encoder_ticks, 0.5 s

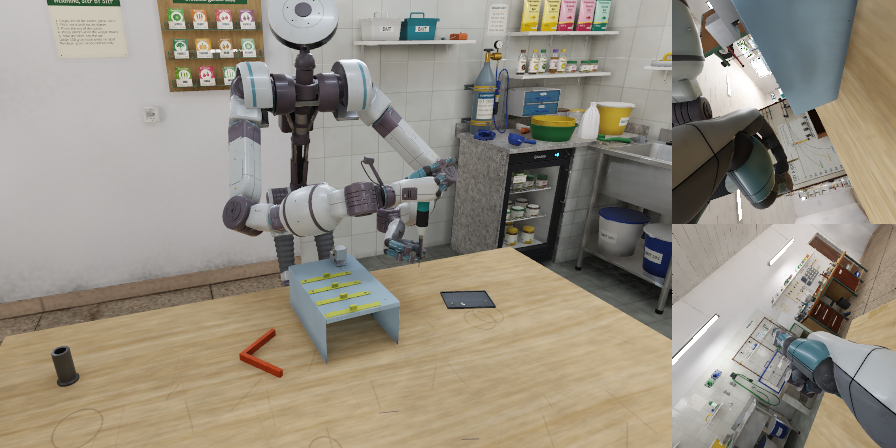R joints 56 13 -40 87 108 -47 26, 674 216 399, -54 84 2, 84 54 3, 0, tips 84 118 98, 32 50 84, 7 50 84. L joints 40 42 -57 112 -48 -44 13, 722 145 179, 90 42 -12, -43 89 -15, 0, tips 25 -49 133, 28 -65 135, 9 -55 81. Torso joints 530. Base. Camera 1755 -470 752, -88 30 -37, 33 94 -1
2684,2193,1591,3039,3279,1514,2341,0,84,118,98,32,50,84,7,50,84,2498,2530,1394,3320,1501,1543,2190,0,25,-49,133,28,-65,135,9,-55,81,530,0,0,2048

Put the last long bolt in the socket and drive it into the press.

2678,2192,1590,3036,3277,1513,2332,0,83,118,98,32,53,77,8,52,76,2498,2530,1395,3322,1503,1542,2188,0,25,-52,132,28,-63,134,9,-55,81,530,0,0,2048
